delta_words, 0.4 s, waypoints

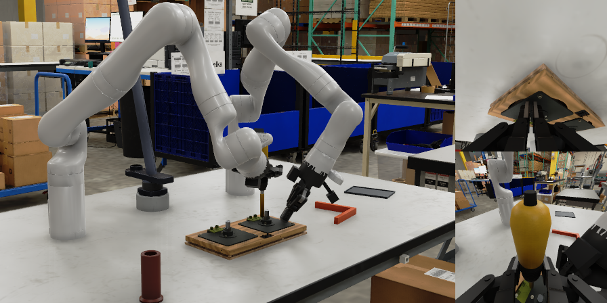R 93 353 1619, 23 37 90, 97 2 -25, 30. L 165 463 1623, -50 87 -1, 0 -1 -100, 4. Camera 1275, 0 18 98, 100 -1 0

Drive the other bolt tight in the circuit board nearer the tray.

R down 1 away 16 tipnear 7 tipleft 1 close 30 L down 7 away 1 tipaway 0 open 1
